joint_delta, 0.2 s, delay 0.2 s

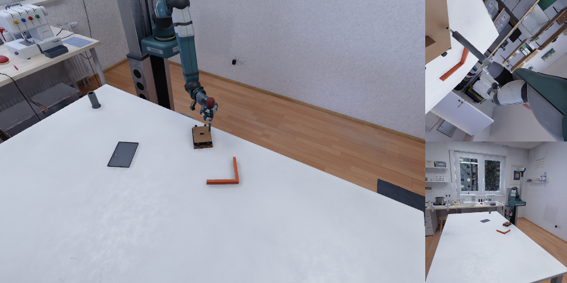R joints 38 59 104 -74 -87, 577 -451 171, 25 -97 0, 97 25 6, 0, tips 35 65 102, 21 40 65, 5 40 64. Torso joints 641. Base. Camera 942 -1101 780, -31 63 -71, 89 46 2

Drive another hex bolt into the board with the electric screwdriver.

R499506493498504500t500501500i501509494m500507496 B500500500
